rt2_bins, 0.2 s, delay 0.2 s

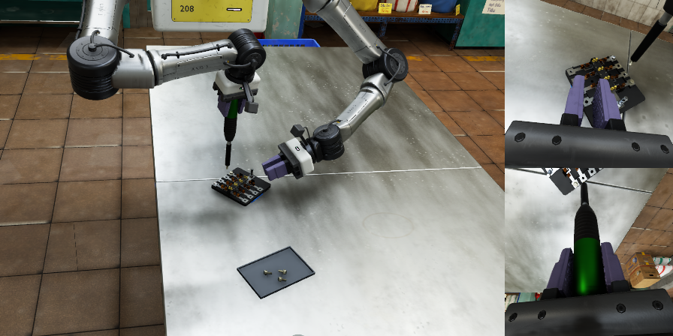R 299 23 229, -25 -9 -96, 34 -94 0, 31. L 364 125 76, 16 -92 -36, -98 -17 0, 15. Base. Camera 1420 -206 867, -79 21 -58, 20 98 9

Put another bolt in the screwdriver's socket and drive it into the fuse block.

0 128 128 126 128 128 128 255 128 128 128 128 128 128 215 128 128 128
